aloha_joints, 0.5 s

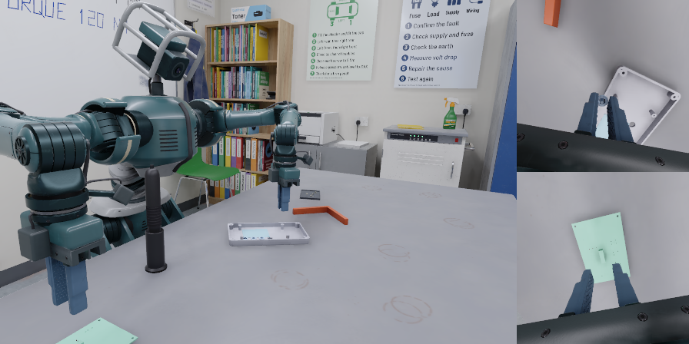R joints 118 76 -120 69 -83 90 -97, 434 -590 103, 0 0 -100, 100 -3 0, 28. L joints 99 21 -102 92 -82 82 117, 466 48 66, 0 0 -100, 74 -68 0, 14. Torso joints 261. Base. Camera 856 -839 379, -46 86 -22, 88 48 2
[1.723, 0.359, -1.774, 1.600, -1.430, 1.423, 2.044, 0.13, 2.053, 1.319, -2.093, 1.197, -1.449, 1.564, -1.691, 0.26, 0.261, 0.000, 0.000, 0.000]

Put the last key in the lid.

[1.671, 0.051, -1.741, 1.300, -1.427, 1.435, 1.856, 0.00, 2.053, 1.319, -2.092, 1.198, -1.449, 1.565, -1.690, 0.26, 0.261, 0.000, 0.000, 0.000]
